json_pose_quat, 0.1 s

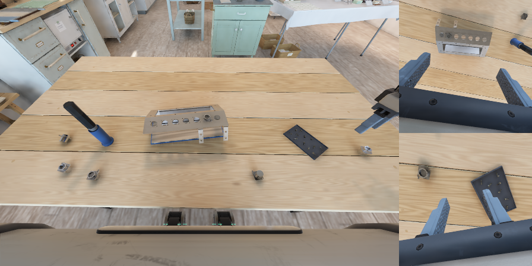R 380 -548 151, -9 -1 -100, -31 95 2, 56. L 400 52 528, 0 0 -100, 0 100 0, 110. Base. Head 0 55. Camera 112 0 499, 57 0 -82, 0 -100 0
{"right": {"position": [0.380, -0.548, 0.151], "rotation": [0.045, 0.157, -0.987, -0.004], "gripper": 0.056}, "left": {"position": [0.400, 0.052, 0.528], "rotation": [0.002, 0.000, -1.000, 0.000], "gripper": 0.110}, "base": [0.000, 0.000, 0.000], "head": [0.000, 0.961]}

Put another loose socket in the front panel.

{"right": {"position": [0.373, -0.595, 0.132], "rotation": [0.024, 0.039, -0.999, 0.001]}}
